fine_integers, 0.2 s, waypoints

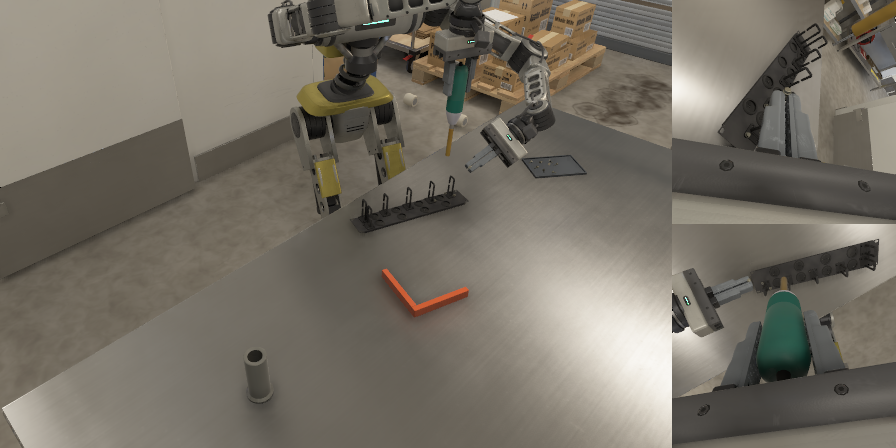R 498 -1 1092, 0 0 -100, 0 -100 0, 36. L 493 79 873, 4 -90 -44, -77 -31 56, 2. Base. Camera 1400 -678 1590, -72 32 -62, 40 92 0
49806,-131,109246,-31384,-30,-33,3626,49326,7936,87258,18929,-8616,5813,179,0,0,0

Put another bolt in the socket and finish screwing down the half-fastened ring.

49774,-133,109358,-31382,-31,-37,2607,49772,4488,88083,16729,-11287,8356,0,-5,1,1
